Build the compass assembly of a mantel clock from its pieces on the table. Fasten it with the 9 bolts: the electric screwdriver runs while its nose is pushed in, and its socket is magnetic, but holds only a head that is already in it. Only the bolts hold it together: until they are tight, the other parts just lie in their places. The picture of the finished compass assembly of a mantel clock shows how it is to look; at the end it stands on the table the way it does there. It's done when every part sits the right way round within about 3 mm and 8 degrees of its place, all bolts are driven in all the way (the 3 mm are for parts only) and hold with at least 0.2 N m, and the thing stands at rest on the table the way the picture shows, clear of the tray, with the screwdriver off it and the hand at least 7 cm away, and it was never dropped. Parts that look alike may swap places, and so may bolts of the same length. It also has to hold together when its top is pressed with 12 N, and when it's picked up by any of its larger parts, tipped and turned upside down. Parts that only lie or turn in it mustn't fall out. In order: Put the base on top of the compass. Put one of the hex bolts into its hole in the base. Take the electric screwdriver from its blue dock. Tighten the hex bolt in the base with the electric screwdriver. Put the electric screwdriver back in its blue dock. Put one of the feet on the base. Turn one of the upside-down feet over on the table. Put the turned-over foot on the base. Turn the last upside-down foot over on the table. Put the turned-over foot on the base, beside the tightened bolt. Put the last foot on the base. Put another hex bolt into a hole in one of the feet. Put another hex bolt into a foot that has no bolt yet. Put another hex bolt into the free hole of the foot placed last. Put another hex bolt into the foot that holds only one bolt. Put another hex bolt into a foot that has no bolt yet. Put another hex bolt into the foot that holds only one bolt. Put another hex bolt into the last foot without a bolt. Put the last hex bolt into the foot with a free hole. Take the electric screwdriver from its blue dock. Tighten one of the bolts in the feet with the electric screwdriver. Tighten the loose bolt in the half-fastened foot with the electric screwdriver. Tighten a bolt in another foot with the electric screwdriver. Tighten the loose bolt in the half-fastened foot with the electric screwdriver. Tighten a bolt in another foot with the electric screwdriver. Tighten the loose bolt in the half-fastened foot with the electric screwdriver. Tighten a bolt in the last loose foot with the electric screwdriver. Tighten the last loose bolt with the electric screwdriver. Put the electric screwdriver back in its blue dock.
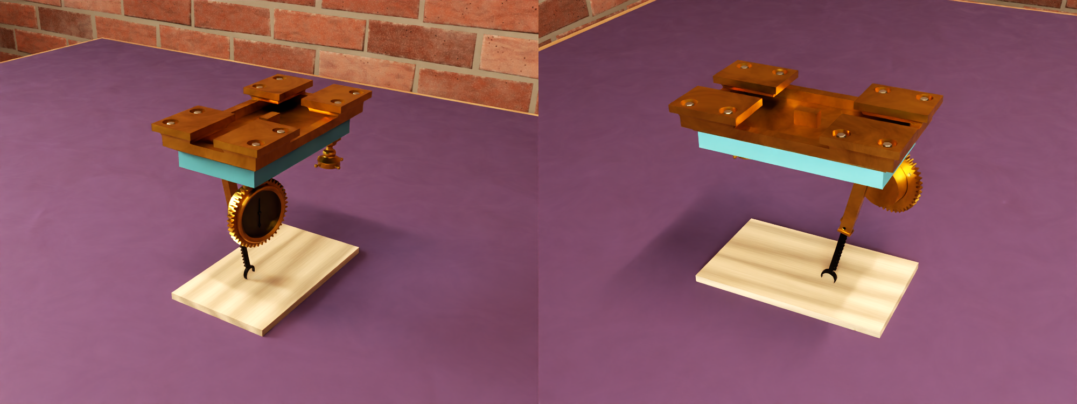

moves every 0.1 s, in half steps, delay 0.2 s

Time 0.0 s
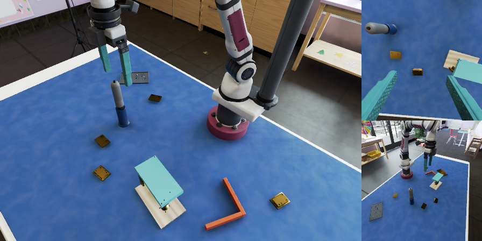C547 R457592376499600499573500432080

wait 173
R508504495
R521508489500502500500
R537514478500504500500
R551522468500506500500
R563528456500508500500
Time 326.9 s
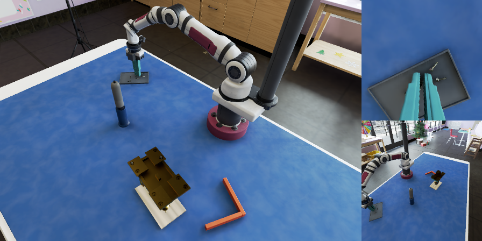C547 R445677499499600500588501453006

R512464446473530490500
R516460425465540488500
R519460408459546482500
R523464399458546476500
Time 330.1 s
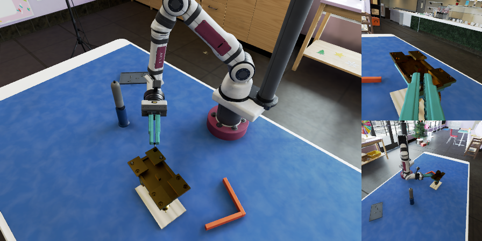C547 R481634351507517402400496492006

hold
hold
hold
hold
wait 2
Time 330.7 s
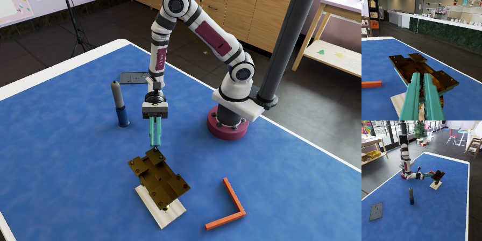C547 R481634350507517402400497493006

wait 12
R498502499
R497506501
R497508501
R500510500
R500508500
R500506500
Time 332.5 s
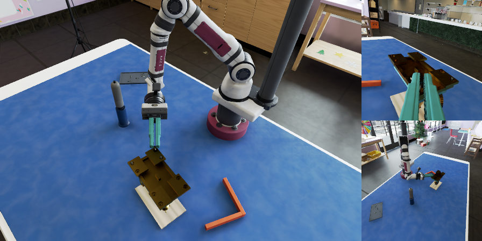C547 R481635350507517402400497493006

R500506500
R500506500
hold
hold
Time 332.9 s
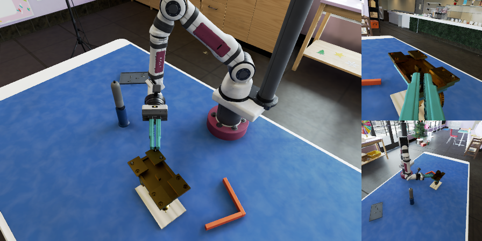C547 R481636350507517402400497493006

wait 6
R500502500
R500504500
R500504500
hold
hold
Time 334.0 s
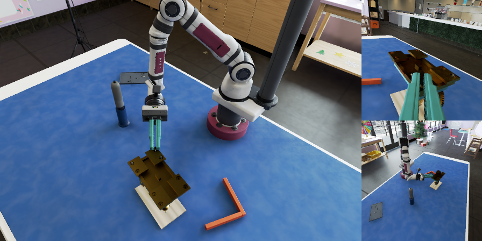C547 R481637350507517402400497493006

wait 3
R500500500500500500515
R500502500500500500507
hold
R500500500
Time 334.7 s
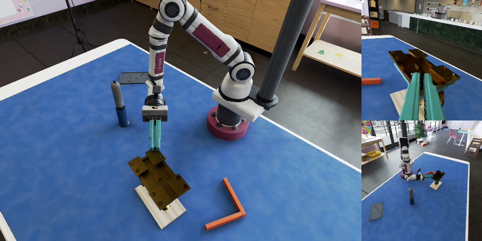C547 R481637350507517402400497493013

hold
hold
hold
hold
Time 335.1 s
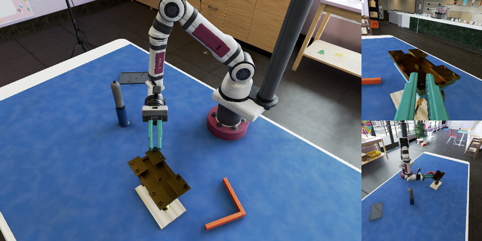C547 R481637350507517402400497493013

hold
hold
hold
hold
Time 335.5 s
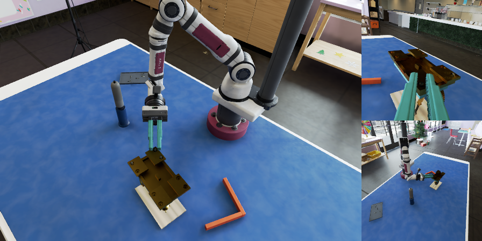C547 R481637350507517402400497493013

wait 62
R500496500
R500490500
R497486505501502498500
R493486519505504496500
R487490536509508494500
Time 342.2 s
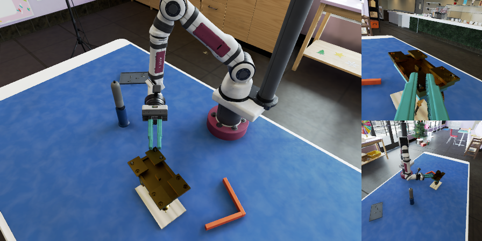C547 R480636351506517402400497493013

R481502557514514490500
R476514572518518486509
R473522585522520483500
R472526594526522481500
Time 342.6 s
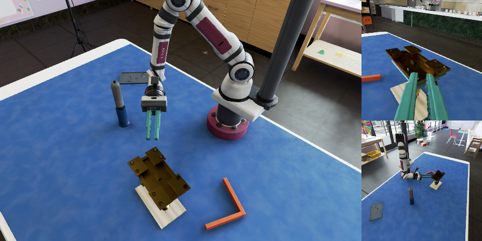C547 R477636362499526403400505503014

R470528597526524481500
R468530596528524482500
R470532597528522482500
R471532600528524482500
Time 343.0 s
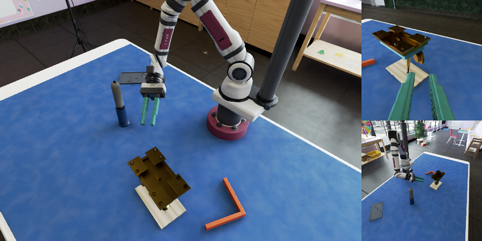C547 R471641382488543411403516521022

R470534601528524482500
R469534603529524480500
R472532605527524479500
R475532605528524482500
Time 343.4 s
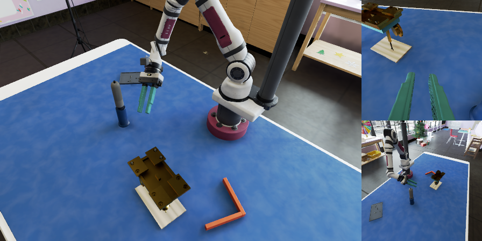C547 R465648403480560423411522540022

R475532605528524482500
R473530601528524482500
R474532599529524480500
R474532599529524480500
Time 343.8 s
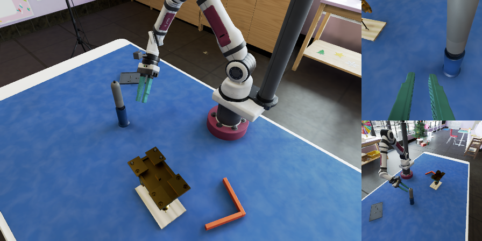C547 R459653424478576438423525558022

R474530602528524482500
R474528606528524482500
R474530606528524482500
R474530606529524483500
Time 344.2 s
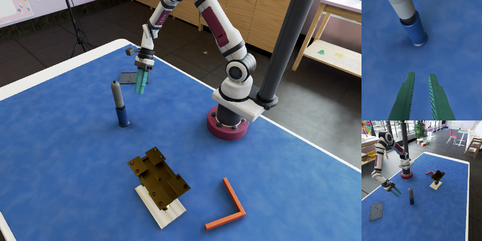C547 R454659445480588457437522574022

R475526607529524483500
R475524607528524482500
R474526606528524482500
R473528603529524483500
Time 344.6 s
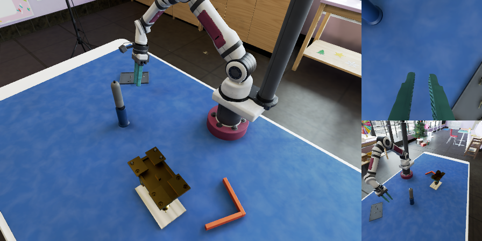C547 R449664467487596476453515587022

R474526599528522482500
R478526585524520484500
R484526563520516491500
R491524541515510495500
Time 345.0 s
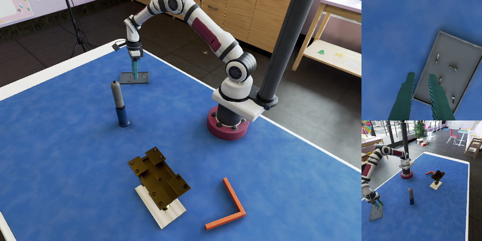C547 R444670487497600494468505595022

R495520520
R497516505
hold
R500502500
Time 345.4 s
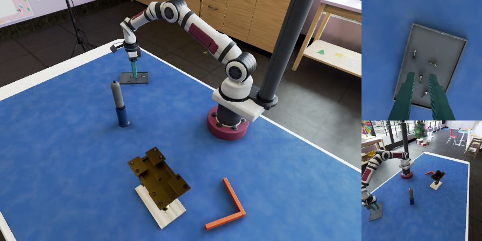C547 R442674492499600500473500596022

hold
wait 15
R500502500
R500506500
R500510500
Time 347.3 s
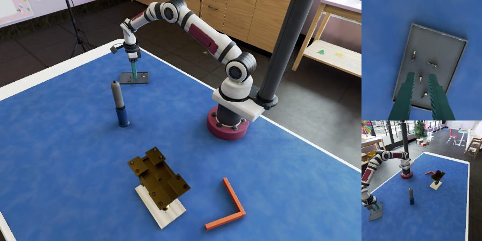C547 R442674492499600500473499596022

R500514500
R503514499
R503512499
R500510500
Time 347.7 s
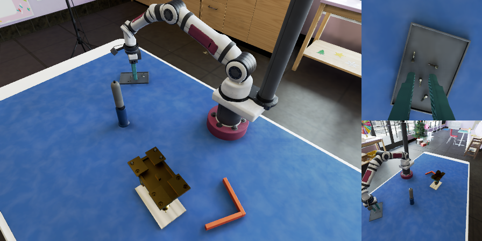C547 R443677492499600500473499596022

R498508499
hold
hold
R500504500500500500478
hold
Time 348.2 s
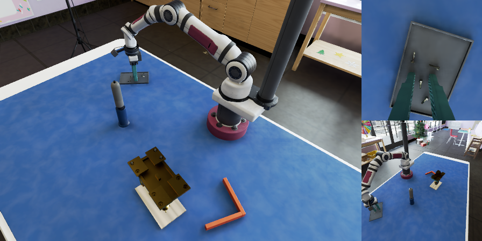C547 R443678492499600500473499596022

hold
R499504502
hold
hold
hold
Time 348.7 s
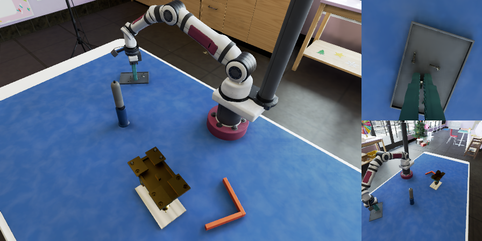C547 R443678492499600500473500596006

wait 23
R500500500
R501496498
R503482492
R503466483496498502500
R504452467491494504500
R506442452487490506500
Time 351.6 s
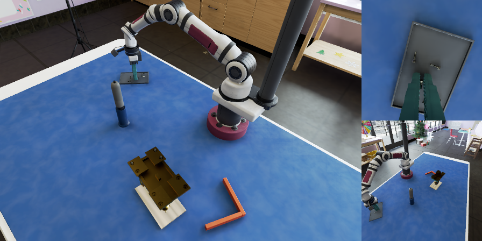C547 R443675491498600501472499596006

R509434437483486508500
R512430425482484510500
R512426416479482511500
R516426413478482510500
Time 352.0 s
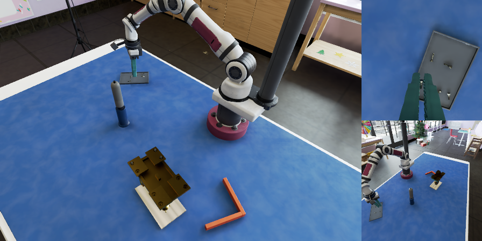C547 R444663480493599492465505593006

R515426412478482510500
R512428413476482511500
R510430412476482511500
R511434410476480511500
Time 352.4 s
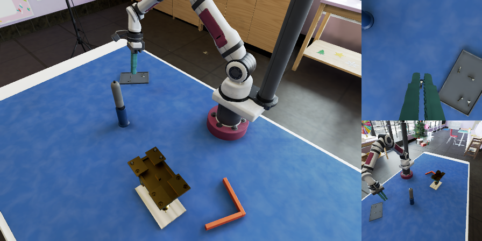C547 R447648463487597478453513587006

R512436409476480511500
R512436406475480513500
R512438401475480513500
R513444400475480513500
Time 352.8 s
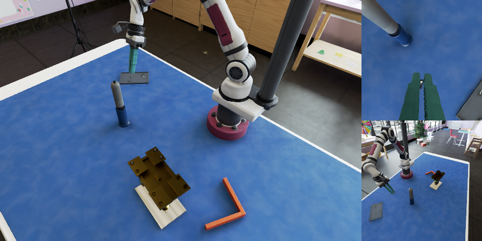C547 R450635444482591462440521577006

R513448400475478513500
R511452399474478515500
R512454397474478515500
R513454395474478515500
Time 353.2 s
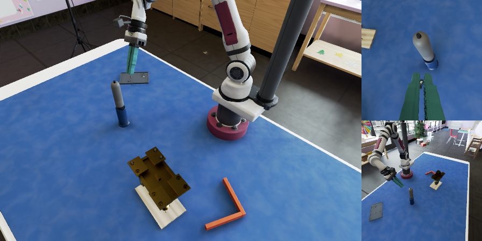C547 R452623424481582446428525564006

R515460394473478516500
R517474393472476515500
R518488391472476515500
R520496388472476515500
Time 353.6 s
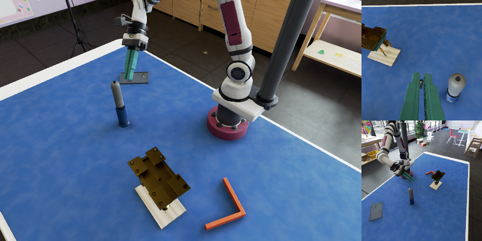C547 R455615402482569430416526548006

R522504389473478516500
R523510392473478516500
R522518396473478516500
R522526401473478516500
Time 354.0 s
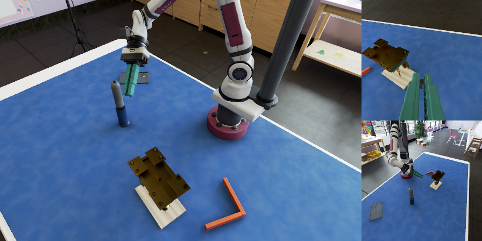C547 R460615379488554417407523529006

R521534402474478515500
R521536402476480516500
R521536402477480514500
R522538408477480514500
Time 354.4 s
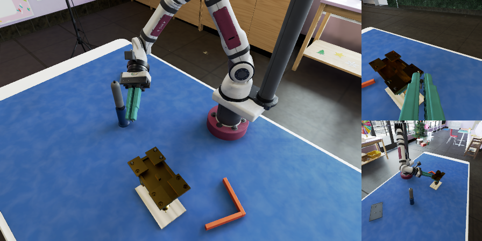C547 R464622358497537407402516509006

R521540414477482514500
R514540424480484513500
R509534440485488509500
R505524461489492507500
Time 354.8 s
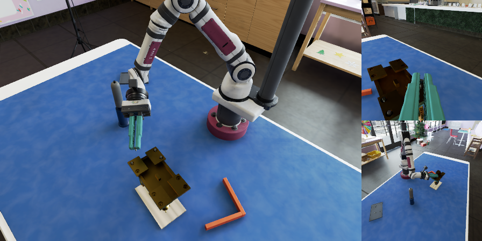C547 R469630339508523403400507493006

R504514479
R501506491
hold
hold
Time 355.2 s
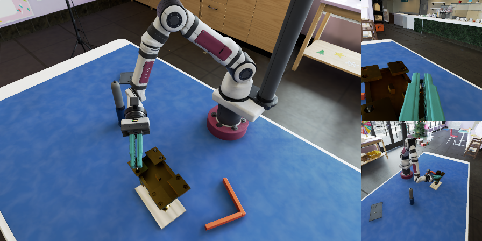C547 R470634332512517402401502488006

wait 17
R500502500
R501504503
R501506503
R500508500
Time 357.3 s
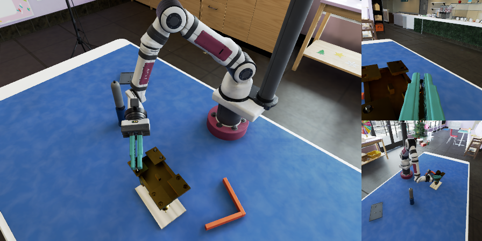C547 R470634332512517402401502488006

R500508500
R500508500
R500506500
R500504500
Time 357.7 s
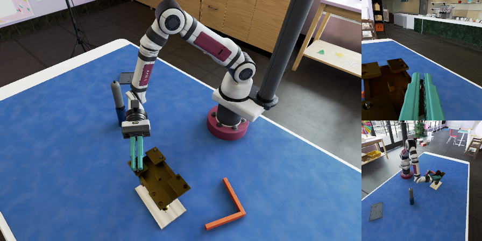C547 R470636332512517402401502488006

R500504500
R499502502
hold
hold
